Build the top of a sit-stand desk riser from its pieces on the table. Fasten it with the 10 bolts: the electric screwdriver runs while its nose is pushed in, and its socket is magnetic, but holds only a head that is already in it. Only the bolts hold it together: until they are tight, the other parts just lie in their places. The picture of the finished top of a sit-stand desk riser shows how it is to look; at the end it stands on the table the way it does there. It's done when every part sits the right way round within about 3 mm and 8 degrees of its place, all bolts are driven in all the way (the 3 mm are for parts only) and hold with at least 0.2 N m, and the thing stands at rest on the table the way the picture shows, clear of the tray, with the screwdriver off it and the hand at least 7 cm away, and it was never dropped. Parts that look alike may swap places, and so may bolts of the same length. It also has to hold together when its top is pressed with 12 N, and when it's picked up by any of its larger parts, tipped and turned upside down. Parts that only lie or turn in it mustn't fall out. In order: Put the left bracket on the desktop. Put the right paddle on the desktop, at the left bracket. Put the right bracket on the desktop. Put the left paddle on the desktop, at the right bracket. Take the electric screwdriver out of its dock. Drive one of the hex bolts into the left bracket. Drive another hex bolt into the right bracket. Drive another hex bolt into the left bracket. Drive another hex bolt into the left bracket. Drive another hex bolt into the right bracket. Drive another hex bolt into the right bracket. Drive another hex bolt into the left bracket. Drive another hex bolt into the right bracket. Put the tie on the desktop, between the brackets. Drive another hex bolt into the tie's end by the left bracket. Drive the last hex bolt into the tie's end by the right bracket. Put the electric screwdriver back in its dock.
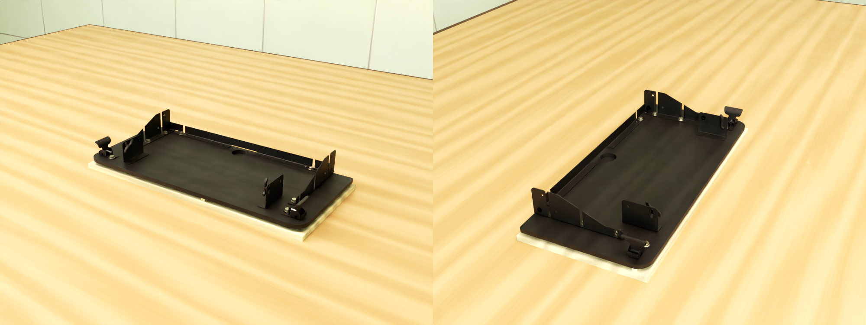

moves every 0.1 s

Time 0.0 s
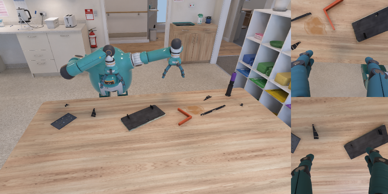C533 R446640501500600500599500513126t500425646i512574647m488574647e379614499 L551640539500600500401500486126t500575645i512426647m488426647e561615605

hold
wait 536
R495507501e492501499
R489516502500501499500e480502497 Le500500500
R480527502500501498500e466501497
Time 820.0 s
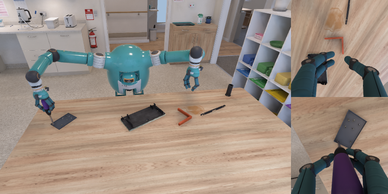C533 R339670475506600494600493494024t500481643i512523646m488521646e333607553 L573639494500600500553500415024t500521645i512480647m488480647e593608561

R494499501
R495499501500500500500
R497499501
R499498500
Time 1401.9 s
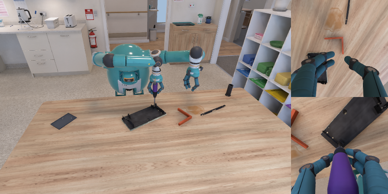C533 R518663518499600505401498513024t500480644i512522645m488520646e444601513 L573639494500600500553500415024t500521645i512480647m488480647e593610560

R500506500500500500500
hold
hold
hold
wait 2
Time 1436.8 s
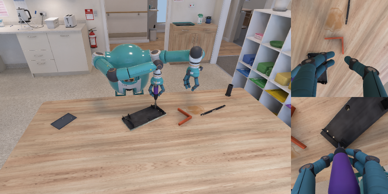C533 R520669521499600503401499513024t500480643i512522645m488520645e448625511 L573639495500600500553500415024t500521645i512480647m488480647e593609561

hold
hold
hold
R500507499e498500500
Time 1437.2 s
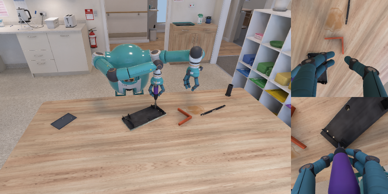C533 R520669521499600503401499513024t500480643i512522645m488520645e448625511 L573639495500600500553500415024t500521645i512480647m488480647e593609561

R500505499
R500501499e498493499
R499498500501500499500
R493498499501500494500e482499490
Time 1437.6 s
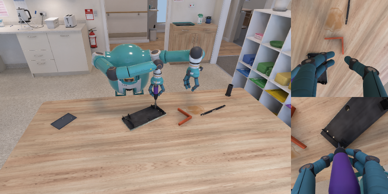C533 R520668521499600504401499513024t500480643i512522646m488520646e447623510 L573639494500600500553500415024t500521645i512480647m488480647e593609561

R487500498501500489500
R481503497501500485500
R479505498502500482500
R478507498502500482500
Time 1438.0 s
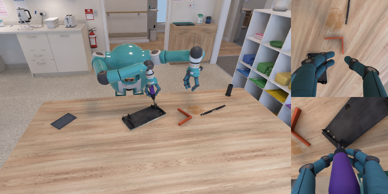C533 R513668520520598505403519512024t500480643i512522646m488520646e430628503 L573639494500600500553500415024t500521645i512480647m488480647e593608561

R479506498502500483500
R485503499501500488500
R492500500501500494500
R498496500i500476491m500478491
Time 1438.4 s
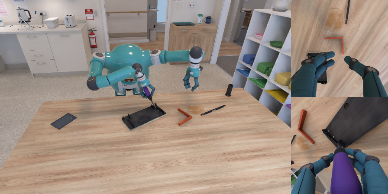C533 R507669519536593507407535513024t500481643i512523646m488521646e415635500 L573639494500600500553500415024t500521645i512480647m488480647e593608561

R499493500
R499493500
R499494500
hold
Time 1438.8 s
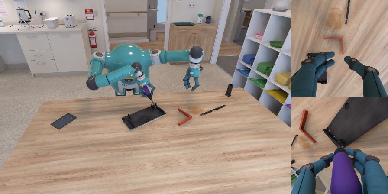C533 R506667519537593507407536513024t500481643i512523646m488521646e415634500 L573639494500600500553500415024t500521645i512480647m488480647e593608561

hold
hold
hold
hold
hold
hold
hold
hold
hold
hold
hold
hold
hold
hold
hold
Ri500475490
hold
hold
hold
hold
hold
hold
hold
hold
hold
Rt500526488
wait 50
Rt500525488
hold
hold
hold
hold
hold
Ri500475489
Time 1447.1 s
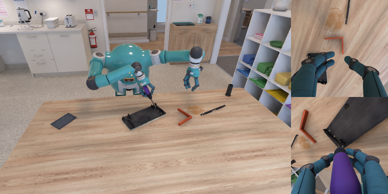C533 R506667519537593507407536513024t500480644i512523646m488521646e415634500 L573639494500600500553500415024t500521645i512480647m488480647e593608561

hold
hold
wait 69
Rt500525489
hold
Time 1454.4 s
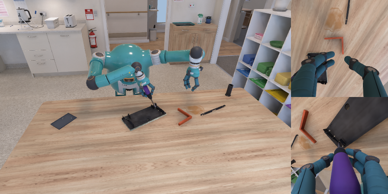C533 R506667519537593507407536513024t500480644i512522646m488521646e415634500 L573639494500600500553500415024t500521645i512480647m488480647e593608561

hold
hold
Rt500526488
hold
hold
hold
hold
hold
hold
hold
hold
hold
hold
hold
hold
hold
hold
hold
hold
hold
hold
hold
hold
hold
hold
hold
hold
hold
hold
hold
hold
hold
hold
hold
hold
hold
Ri500476490
hold
hold
hold
hold
hold
hold
hold
hold
hold
hold
hold
hold
hold
hold
hold
hold
hold
hold
hold
hold
hold
hold
hold
hold
hold
hold
hold
hold
hold
hold
hold
hold
hold
Rt500527487
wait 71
Ri500476491
hold
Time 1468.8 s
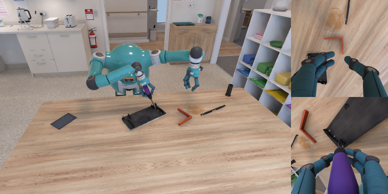C533 R506667519537593507407536513024t500480644i512522646m488520646e415634500 L573639494500600500553500415024t500521645i512480647m488480647e593608561

hold
hold
Ri500476490
hold
hold
hold
hold
hold
hold
hold
hold
hold
hold
hold
hold
hold
Rm500479492
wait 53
Rt500527486
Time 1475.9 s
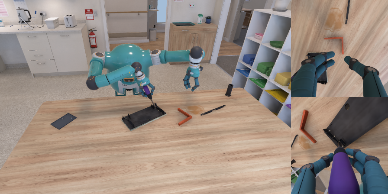C533 R506667519537593507407536513024t500480644i512522646m488520646e415634500 L573639494500600500553500415024t500521645i512480647m488480647e593608561

hold
hold
hold
hold
hold
Rt500526487
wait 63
Rm500478491
hold
hold
hold
hold
hold
hold
hold
hold
hold
hold
hold
hold
hold
hold
hold
hold
hold
hold
hold
hold
hold
hold
hold
hold
hold
hold
hold
hold
hold
hold
hold
hold
hold
hold
hold
hold
hold
hold
hold
hold
hold
hold
Ri500475490
hold
hold
hold
hold
hold
hold
hold
hold
hold
hold
hold
Rt500526488
hold
hold
hold
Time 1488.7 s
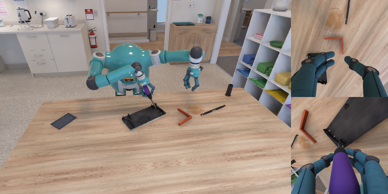C533 R506667519537593507407536513024t500480644i512522646m488521646e415634500 L573639494500600500553500415024t500521645i512480647m488480647e593608561

R499494500
R499483500
R497471500500502500500
R492460500500507501500
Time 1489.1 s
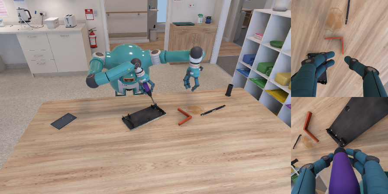C533 R505658519537593506408536515024t500480644i512522646m488520646e415631500 L573639494500600500553500415024t500521645i512480647m488480647e593608561

R482457500500513502500e492468499
R470467499500517503500
R461479497500521503500
R457488495501524504500
